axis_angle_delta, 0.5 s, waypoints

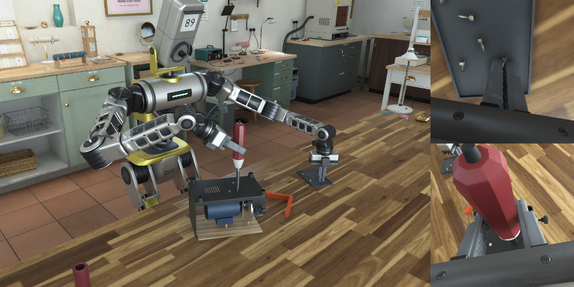R 504 -65 1064, 30 77 -57, 93 -37 0, 33. L 498 452 775, 1 0 -100, 68 73 1, 2. Base. Camera 1279 -859 1531, -69 62 -38, 67 75 0

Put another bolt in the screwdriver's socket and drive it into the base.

right position: -0.1 0.1 0.0; gripper: 2.4
left position: 0.0 0.0 -0.1; rotation: 0.06 0.99 -0.08 0.2; gripper: 0.4
base: 0.0 0.0 0.0
